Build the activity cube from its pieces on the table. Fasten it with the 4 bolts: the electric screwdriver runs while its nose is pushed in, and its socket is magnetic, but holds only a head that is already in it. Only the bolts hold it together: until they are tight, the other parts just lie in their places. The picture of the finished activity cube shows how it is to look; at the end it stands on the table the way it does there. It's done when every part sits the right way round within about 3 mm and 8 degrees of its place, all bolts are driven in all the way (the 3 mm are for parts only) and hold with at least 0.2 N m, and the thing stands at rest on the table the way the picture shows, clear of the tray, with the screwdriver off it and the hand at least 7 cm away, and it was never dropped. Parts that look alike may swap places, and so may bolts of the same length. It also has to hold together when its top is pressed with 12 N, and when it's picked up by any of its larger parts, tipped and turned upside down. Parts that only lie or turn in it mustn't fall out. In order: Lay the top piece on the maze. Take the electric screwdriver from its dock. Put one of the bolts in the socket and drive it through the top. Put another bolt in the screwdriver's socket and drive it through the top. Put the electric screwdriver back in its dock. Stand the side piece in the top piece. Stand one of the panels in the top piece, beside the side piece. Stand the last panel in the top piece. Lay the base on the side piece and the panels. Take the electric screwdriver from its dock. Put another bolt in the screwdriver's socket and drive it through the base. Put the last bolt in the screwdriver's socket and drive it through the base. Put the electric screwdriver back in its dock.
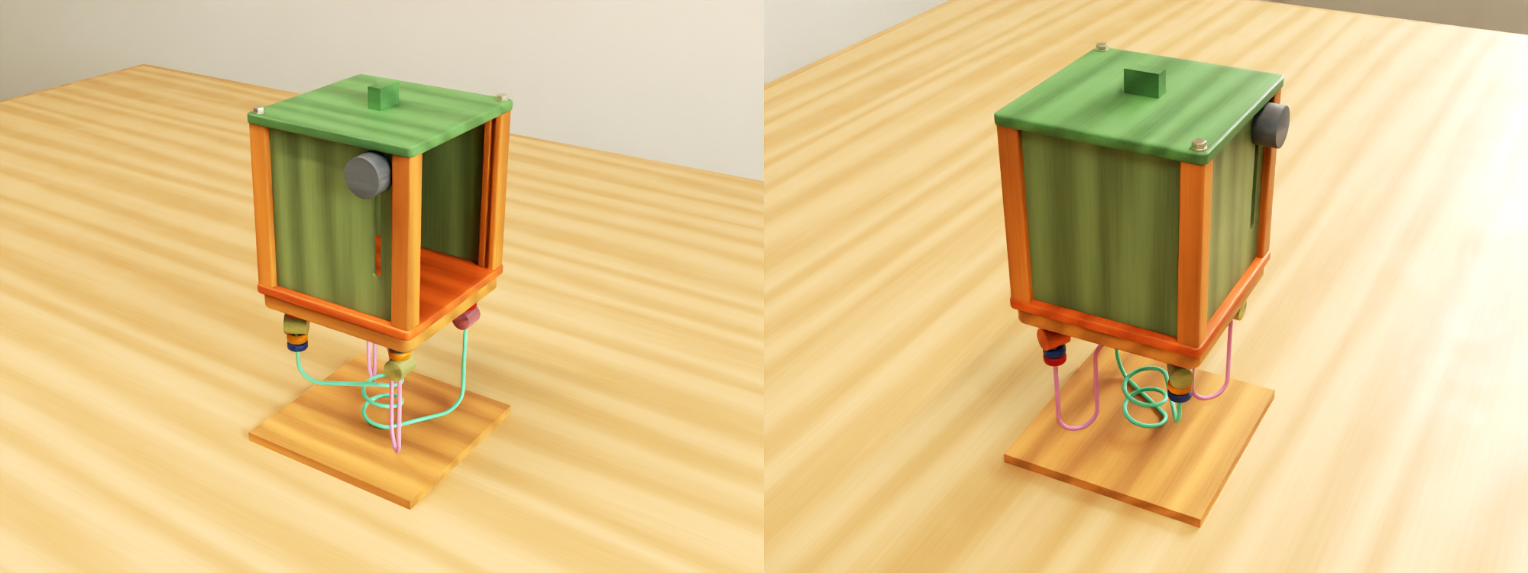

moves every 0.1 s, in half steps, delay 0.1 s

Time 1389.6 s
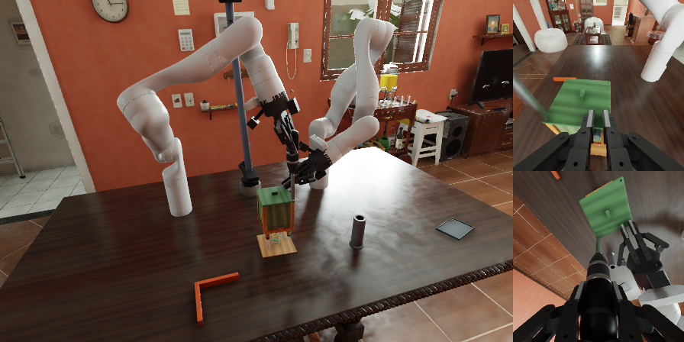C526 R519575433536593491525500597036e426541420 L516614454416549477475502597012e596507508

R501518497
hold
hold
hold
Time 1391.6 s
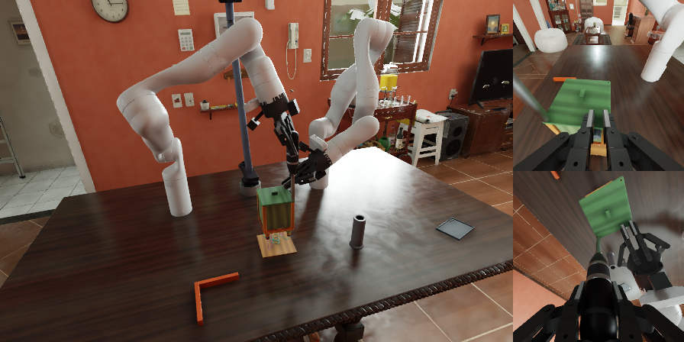C526 R519576433536593491525500597036e426541420 L516614454416549477475502597012e596507508

hold
hold
hold
hold
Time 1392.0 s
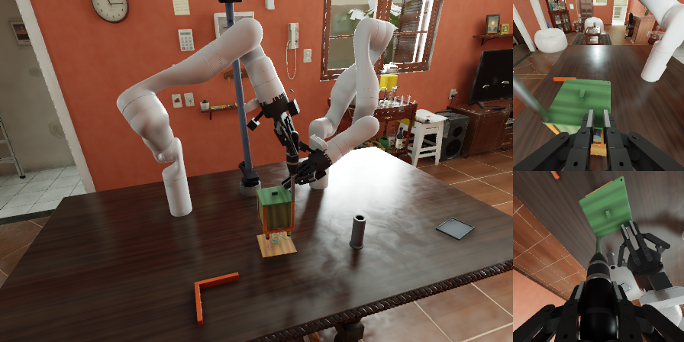C526 R519576433536593491525500597036e426541419 L516614454416549477475502597012e596507508

hold
hold
hold
hold
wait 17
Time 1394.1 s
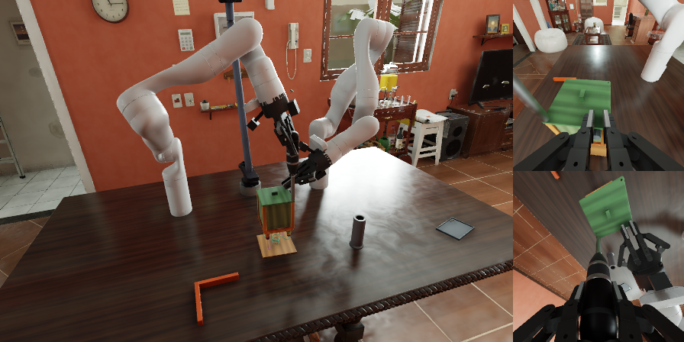C526 R519576433536593491525500597036e426541419 L516614454416549477475502597012e596507508

hold
hold
hold
hold
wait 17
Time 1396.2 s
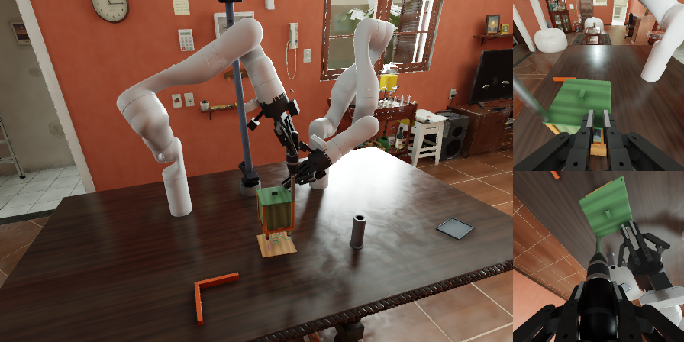C526 R519576433536593491525500597036e426541419 L516614454416549477475502597012e596507508

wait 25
R499504498
R499488498
R499470498
R500454500
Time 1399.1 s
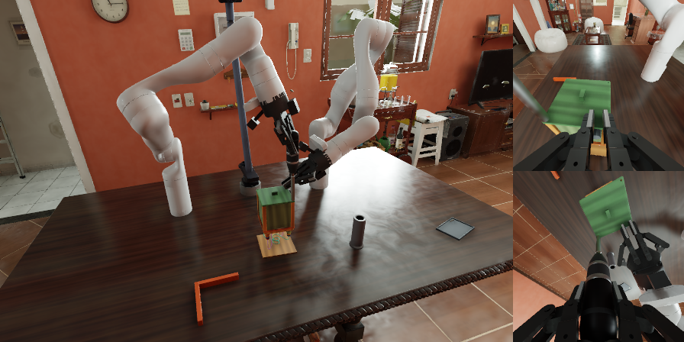C526 R519575433536593491525499597036e426540420 L516614454416549478475502597012e596507508

R502436499500502500500e513470525
R502432495503506497500
R504442489509514492500 L508506503
R509462485516526487500 L518498507
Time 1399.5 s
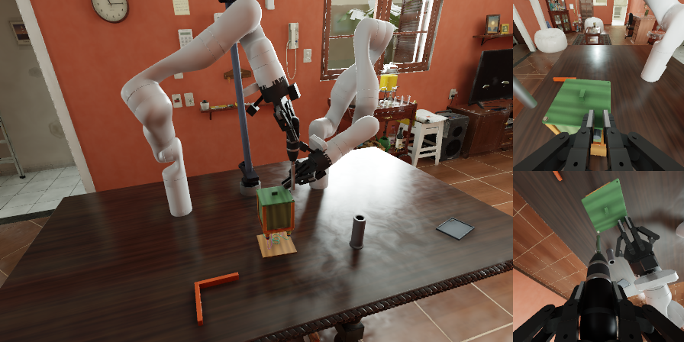C526 R520564432536593492527498596036e428535424 L516614454416549478475502597012e596507508

R510484478523536483500 L533488512
R510496474529538481500e469524474 L547476512504498498500
R511498476531538480500 L563478510507494497508
R512498477531538480500 L582494508517490493500
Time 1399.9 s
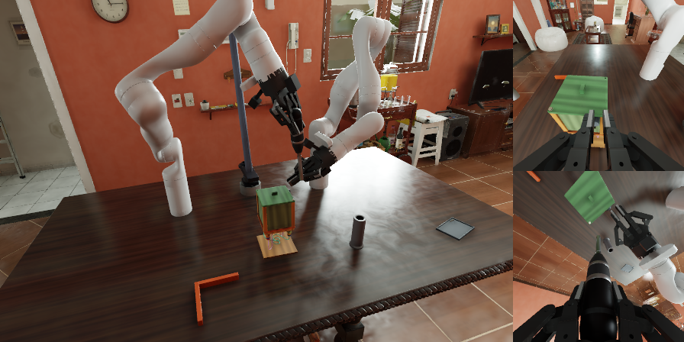C526 R521559429545589496547480586036e424536423 L522611456416550477474501597012e595504513

R511494480527536482500 L595512507524484490500
R509498481524530485500 L601524506530482489500
R506498484521524489500 L601530506532480488500
R503498488517516493500e487518486 L603532505533478486500
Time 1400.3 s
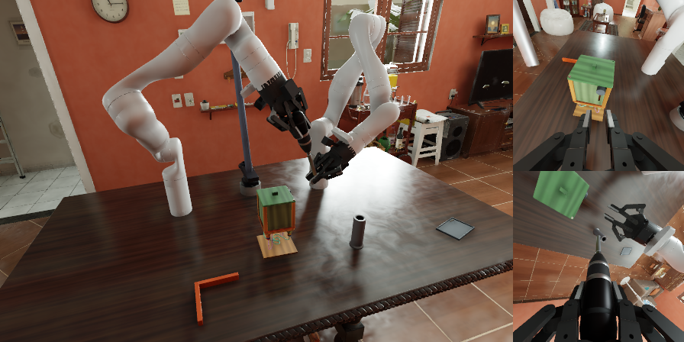C526 R524559425556583500563458565036e417540419 L540613458422558477464489593020e594502519

R502498495511510495500 L604532507533476486500
L605530506531476486500
L605532506531476486500
L606530508530474485500
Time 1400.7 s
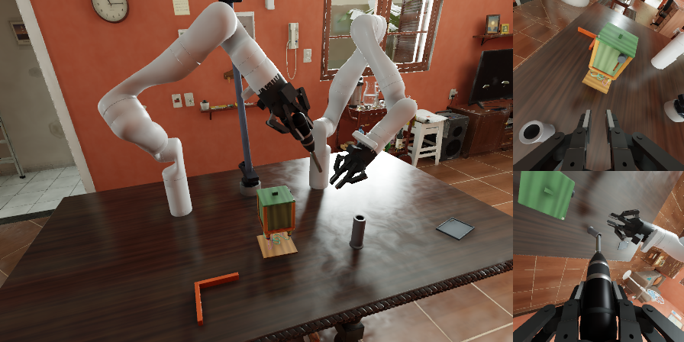C526 R524560423559581503566450556036e416542417 L562619458431570479448473581020e596502519

L606530508528474484500e502506484
R498498501499500498500 L605530506528472484500
L603532505528472484500
L603530505525470483500
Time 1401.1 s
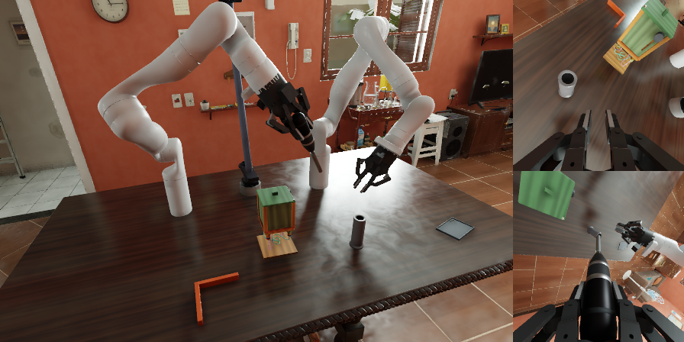C526 R524560423559581502566450556036e415542417 L583626459442580483431464563020e598504516

L605530505523470483500
L603532505523470483500
L603532505521468482500
L599530507521468482500
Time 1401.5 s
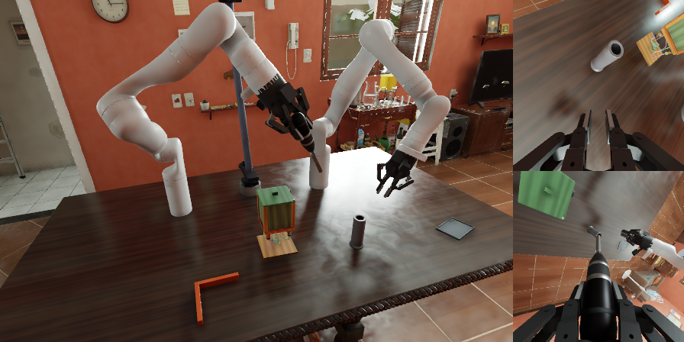C526 R524560423559580502566450556036e415542417 L605633460455588486416463540020e601507511

L602526508518468481500
L604530507518468481500
L607530506516466482500
L602532504514466483500e513528459
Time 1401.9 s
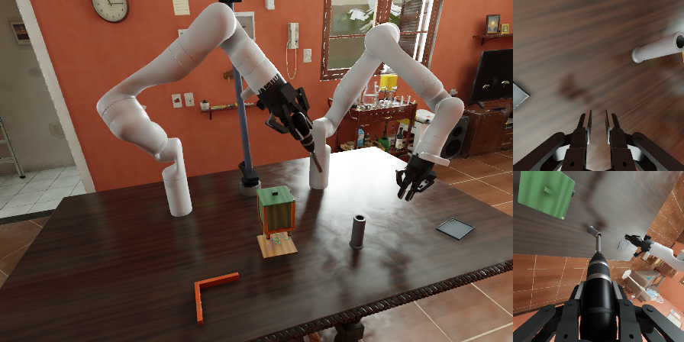C526 R524560423559580502566450556036e415542417 L627639461469595490405471514020e604511505

L603530505513466479500
L603530505513466479500
L604528509513466479500
L604528507511466480500
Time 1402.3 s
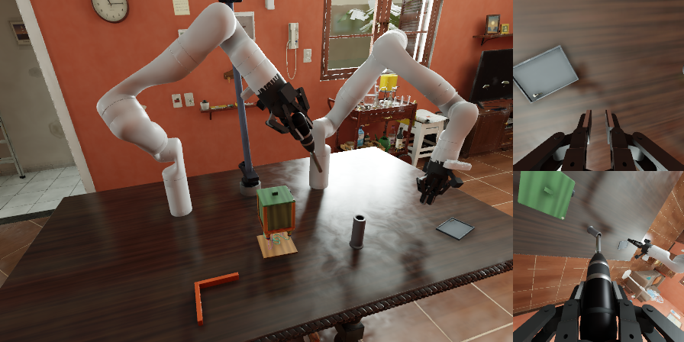C526 R524560423559580502566450556036e415542417 L649646462484598494402483487020e607517497

R500498500 L594530505509468481500
L576538504506474484500
L547542503504482489500
L523542503
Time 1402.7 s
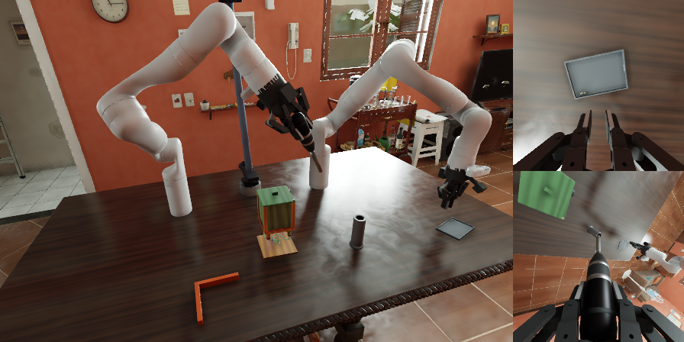C526 R524560423559580502566450556036e415542417 L669653464497600498406497465020e612525490

L505530502501498497500
L498516501
hold
hold
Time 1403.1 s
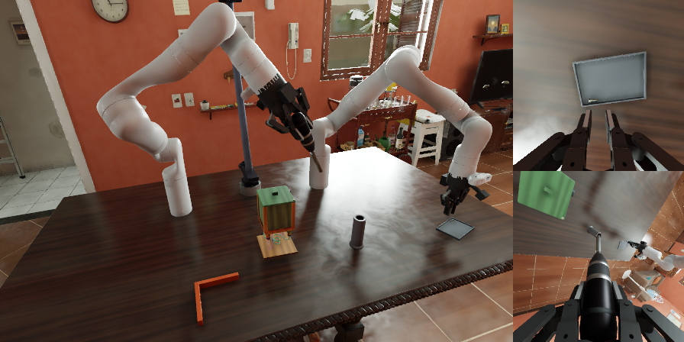C526 R524560423559580502566450556036e415542417 L672659464499600500408499461020e615529487

L498500501
hold
hold
hold
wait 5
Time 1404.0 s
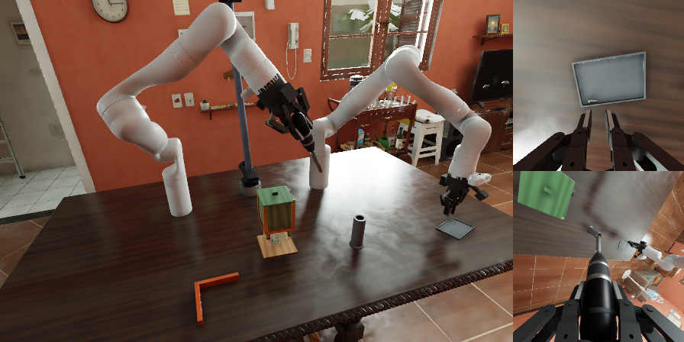C526 R524560423559580502566450556036e415542417 L671659464500600500408499461020e614529487

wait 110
L502502499
L505510496500502500500
L506518493500504500500
L504524494
L503522497
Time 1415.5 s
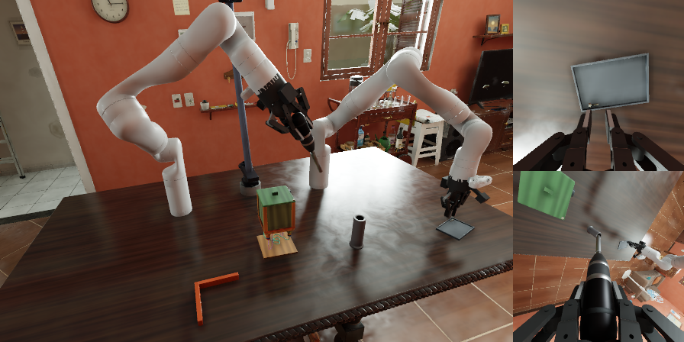C526 R524560423559580502566450556036e415542417 L672662463499600500407499463020e615530486

L502518499
L500514500
hold
hold
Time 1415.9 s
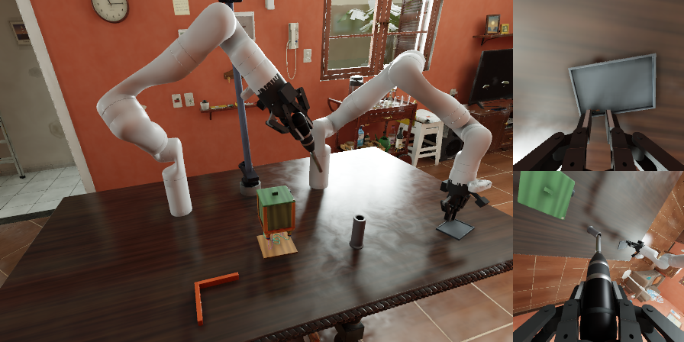C526 R524560423559580502566450556036e415542417 L673665463500600500407500463020e617532485

L500504496
L502504490
L503504486
L504500485
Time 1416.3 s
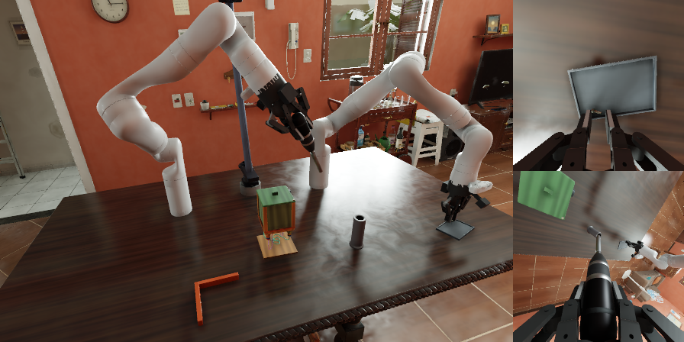C526 R524560423559580502566450556036e415542417 L673666462499600500407499463020e617533485

L503500488
L504500489
L505500487
L505500487
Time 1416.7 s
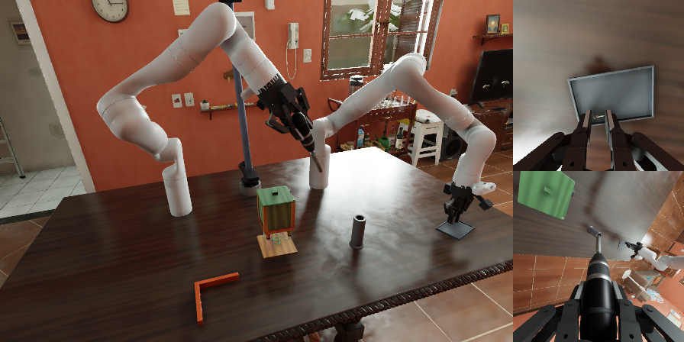C526 R524560423559580502566450556036e415542417 L674666459500600500407499463020e618534483

hold
L501498497
L500492500e492498497
L500484500
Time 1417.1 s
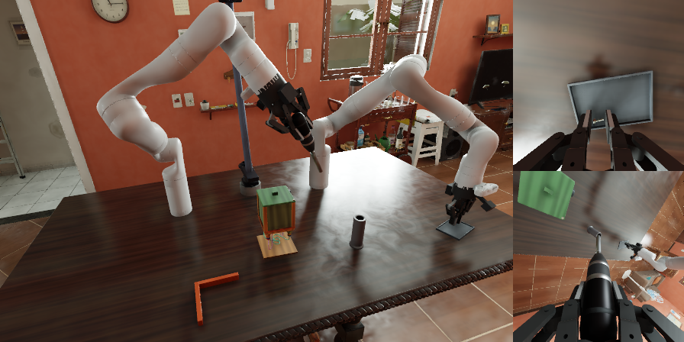C526 R524560423559580502566450556036e415542417 L674666458499600500407499463020e618535483

L500476500
L501474502500498500490
L500482500500494500500
L500492500500488500500
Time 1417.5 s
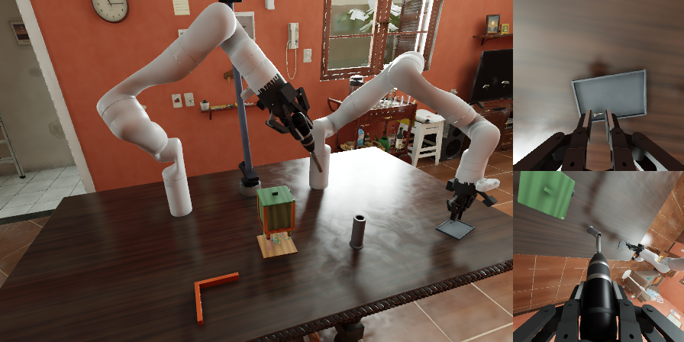C526 R524560423559580502566450556036e415542417 L674661458500600499407499462020e616533483

L498498501502480499500
L499498503502472499500
L497500503502462499500
L501500506504454498500
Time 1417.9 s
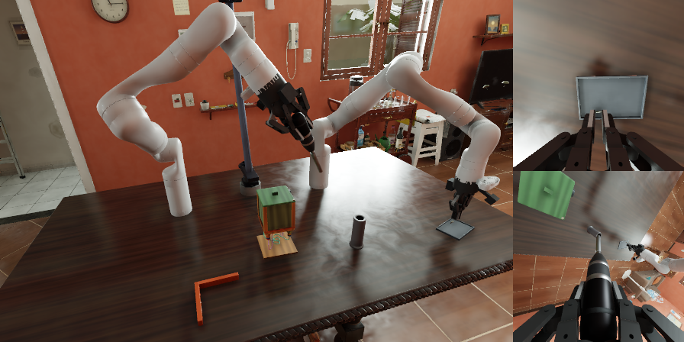C526 R524560423559580502566450556036e415542417 L674660458500600500415500447010e614533482

L497500503504452498500
L496498502504450498500
L498498505504450498500
L496498502504450498500
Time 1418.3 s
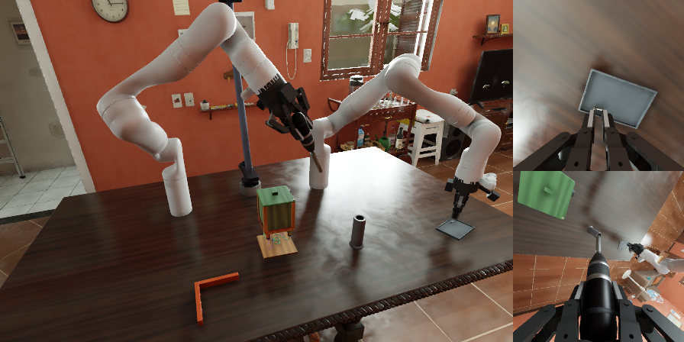C526 R524560423559580502566450556036e415542417 L675660460501600503439502420010e611535478

L499498503503452497500
L497498503503454497500
L498500505504460498500e487514480
L499502503502468499500
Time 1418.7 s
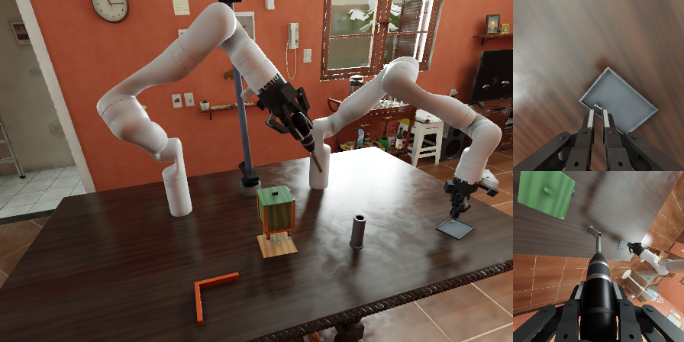C526 R524560423559580502566450556036e415542417 L674660461501600505470505405010e608537475

L500500500502478499500
L501500502502484499500
hold
hold
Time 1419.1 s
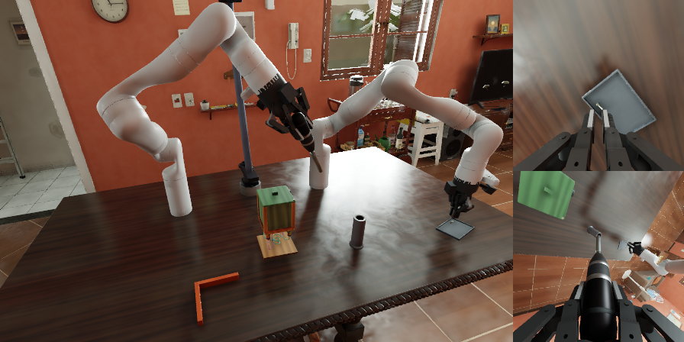C526 R524560423559580502566450556036e415542417 L675660461501600506485506401010e606539472

hold
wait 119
L500490500
L500476500500500500510
L500464500498506501500
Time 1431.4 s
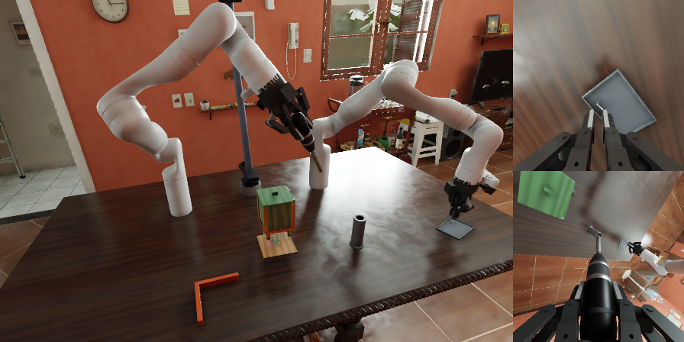C526 R524560423559580502566450556036e415542417 L674659461501600507485507401010e606539472

L498464501498516501500
L499476503498530501500
L497490503497542503500
L497500508497548503500
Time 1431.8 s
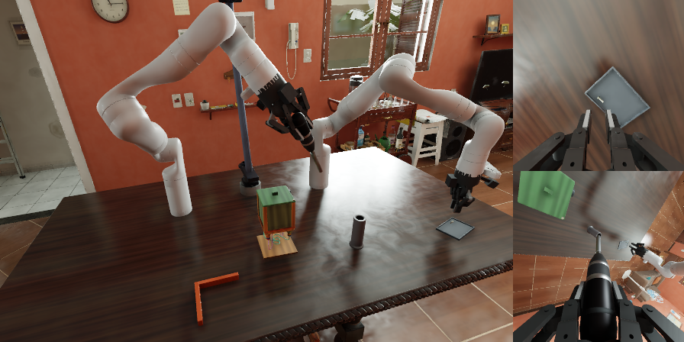C526 R524560423559580502566450556036e415542417 L674652461501600505474505404020e605534476

L497502508496550502500
L495500504496552502500e507484521
L496502506497552503500
L499502507496550502500
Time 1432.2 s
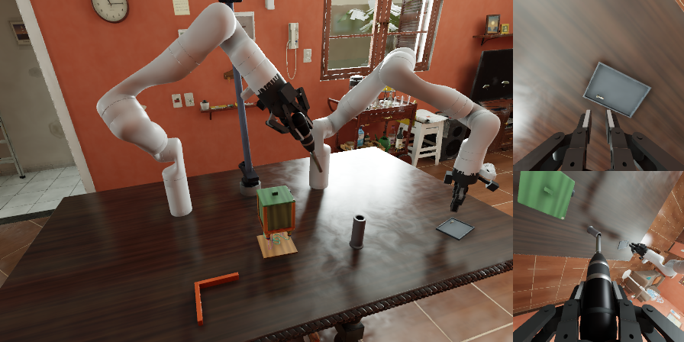C526 R524560423560580502566450556036e415542417 L673653462501600503441503419020e607530480

L498502505496550502500
L497510503496542502500
L497520503496532502500
L497532503498518501500
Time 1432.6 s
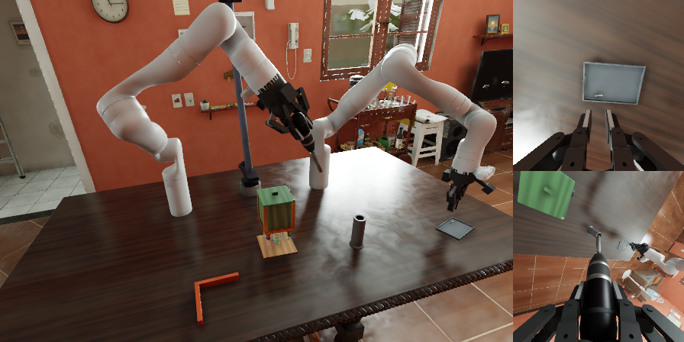C526 R524560423560580502566450556036e415542417 L672654463500600500416500445020e611528485

L498536501
L499528498
L500512500500500500500
L502502499
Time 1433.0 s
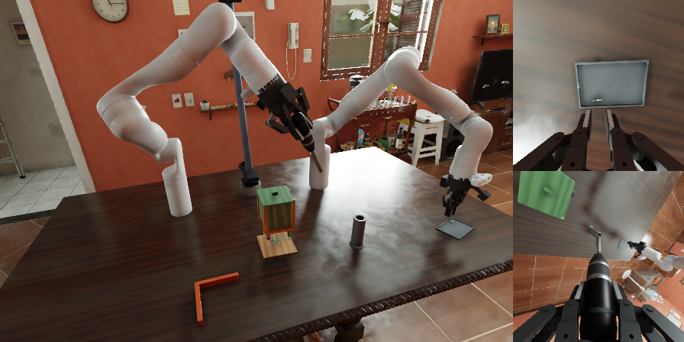C526 R524560423559580502566450556036e415542417 L671660463499600500412499452020e614530485

hold
hold
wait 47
L503502497
L508508488
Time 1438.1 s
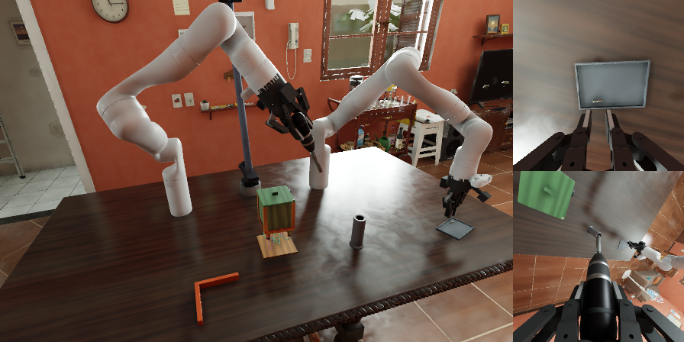C526 R524560423559580502566450556036e415542417 L672660463499600499412499452020e614530485

L512518482
L510526483
L506528489
L504524494
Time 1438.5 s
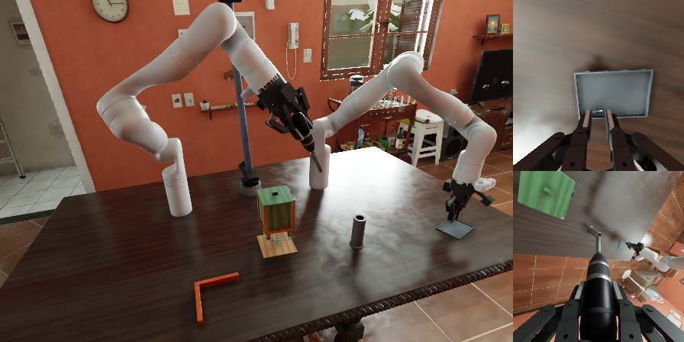C526 R524560423559580502566450556036e415542417 L674664460499600500412499452020e616534483

L502516499
hold
L500504500500498500490
L500504500500498500490
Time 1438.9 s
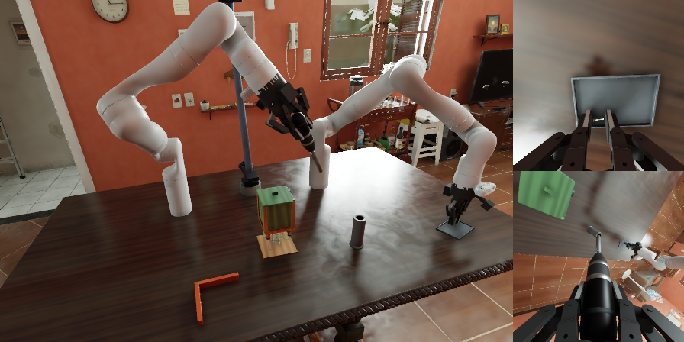C526 R524560423560580502566450556036e415542417 L674667459500600499412499452020e617536482

L500504500500500500493
hold
L498502494
L499500487500500500496
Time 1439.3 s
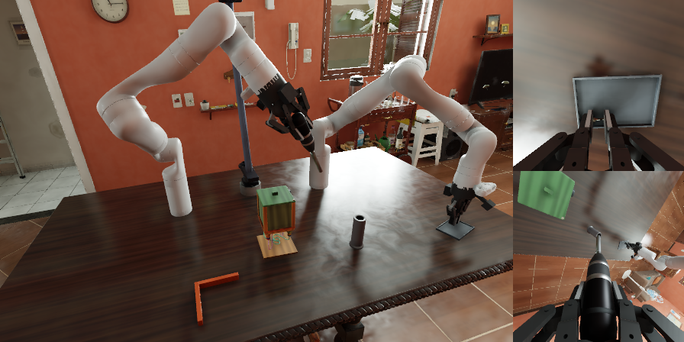C526 R524560423559580502566450556036e415542417 L675667459500600500413500452016e617536482

L501500482
L503502481
L505504487500500500515
L501504493500500500505
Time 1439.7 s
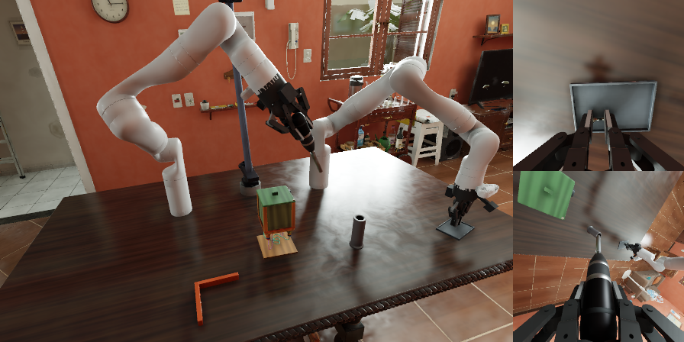C526 R524560423559580502566450556036e415542417 L675667456500600500413500452016e617537480

hold
hold
L500500500
L498494501
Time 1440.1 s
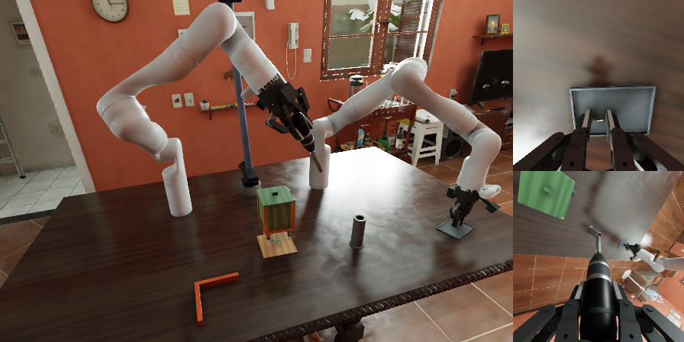C526 R524560423559580502566450556036e415542417 L675667455500600500413500452021e617537480

L500486500e494494501
L500474500
L502474499500498500489
L501486502500492500500
